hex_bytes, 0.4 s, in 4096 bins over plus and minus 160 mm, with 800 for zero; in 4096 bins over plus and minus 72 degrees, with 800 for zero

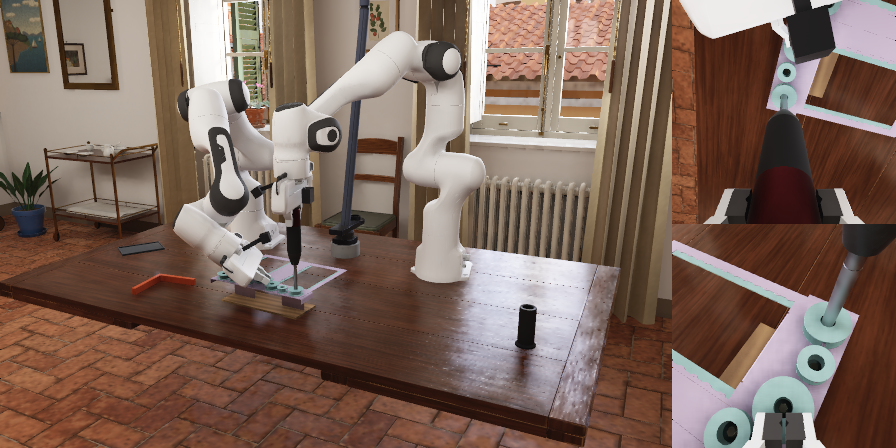R -196 572 1530, 79 62 -2, -3 0 -100, 2. L -113 398 1491, 0 100 -1, 28 0 96, 37. Camera 669, 0 27 96, 100 1 0

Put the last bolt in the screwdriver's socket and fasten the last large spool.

800800800800800800ECC802800807800800800A82
